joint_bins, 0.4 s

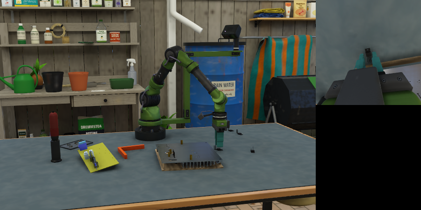R joints -27 34 19 105 -29 50 -43, 316 279 33, 1 0 -100, 99 -12 1, 24. Camera 1863 -316 510, -97 19 -17, 19 98 -1

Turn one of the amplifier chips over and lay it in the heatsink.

126 134 126 129 127 119 133 93
